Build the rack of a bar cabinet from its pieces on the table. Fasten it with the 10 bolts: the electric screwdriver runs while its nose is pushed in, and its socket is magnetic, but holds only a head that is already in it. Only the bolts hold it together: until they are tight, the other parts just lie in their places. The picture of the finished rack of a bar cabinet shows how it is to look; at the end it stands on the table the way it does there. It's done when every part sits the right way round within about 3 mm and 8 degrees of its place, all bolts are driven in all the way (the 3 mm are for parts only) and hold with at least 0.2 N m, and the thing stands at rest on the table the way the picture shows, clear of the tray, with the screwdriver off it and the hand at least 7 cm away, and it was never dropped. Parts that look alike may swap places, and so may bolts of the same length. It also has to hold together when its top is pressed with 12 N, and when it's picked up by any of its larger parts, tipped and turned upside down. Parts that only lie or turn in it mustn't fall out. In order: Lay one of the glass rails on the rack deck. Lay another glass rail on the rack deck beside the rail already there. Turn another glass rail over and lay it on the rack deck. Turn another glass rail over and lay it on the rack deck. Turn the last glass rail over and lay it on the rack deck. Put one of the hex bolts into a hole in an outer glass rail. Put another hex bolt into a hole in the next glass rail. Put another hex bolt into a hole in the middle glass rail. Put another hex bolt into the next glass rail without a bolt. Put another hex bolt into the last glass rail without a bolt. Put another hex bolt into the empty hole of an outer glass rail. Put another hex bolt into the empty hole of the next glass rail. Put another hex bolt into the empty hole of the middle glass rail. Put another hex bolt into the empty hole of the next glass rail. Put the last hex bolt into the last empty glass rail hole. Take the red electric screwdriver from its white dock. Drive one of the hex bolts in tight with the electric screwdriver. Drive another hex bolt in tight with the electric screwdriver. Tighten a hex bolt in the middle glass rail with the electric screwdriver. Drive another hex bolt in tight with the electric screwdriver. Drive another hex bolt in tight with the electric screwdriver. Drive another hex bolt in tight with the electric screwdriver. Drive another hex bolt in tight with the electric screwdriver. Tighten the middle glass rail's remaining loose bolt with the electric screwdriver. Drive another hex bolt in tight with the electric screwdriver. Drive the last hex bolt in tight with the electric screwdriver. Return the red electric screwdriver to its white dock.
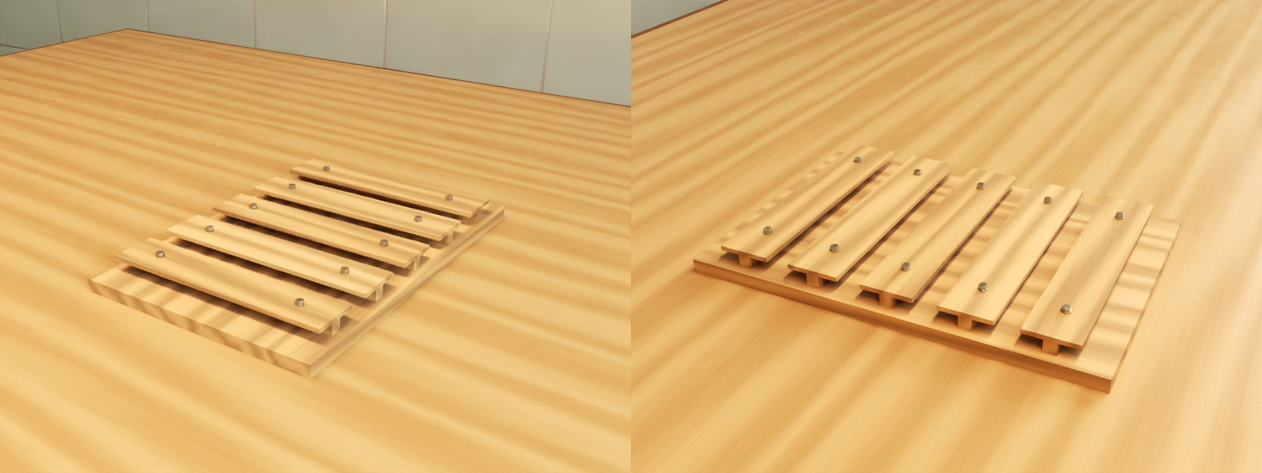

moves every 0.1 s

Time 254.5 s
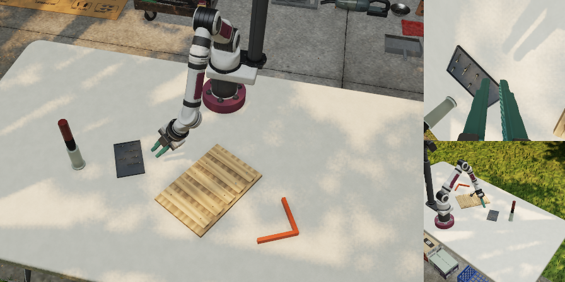C550 R455794482451586514559544432014

R477504510486514500500
R477504510486514501500
R477504510486514501500
R476503510486514501500
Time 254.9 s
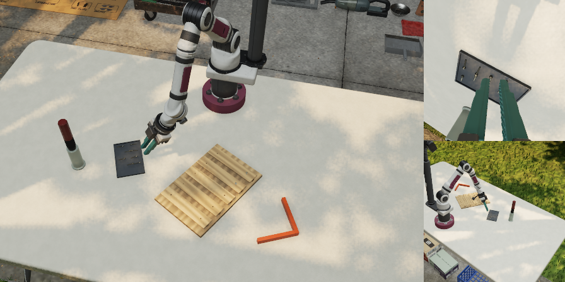C550 R445796487453588506542528414014

R476503510486513501500
R477504509486513501500
R478506509486514500500
R479507508487513500500
